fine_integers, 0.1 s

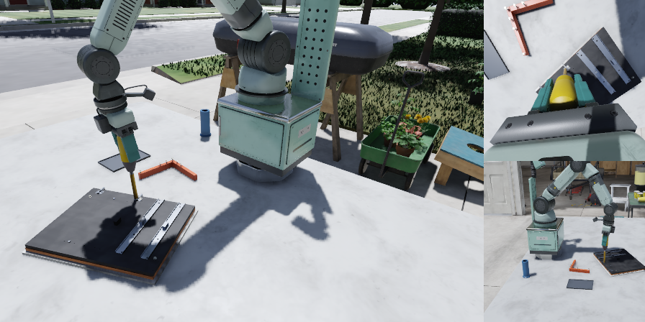R 408 -147 165, -14 3 -99, 16 99 0, 39. Camera 778 489 527, -70 -53 -48, -61 79 3
40754,-14690,16526,-2339,-29853,-225,3946

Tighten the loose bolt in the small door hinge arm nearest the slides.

40675,-14752,16527,-2353,-29886,-197,2961
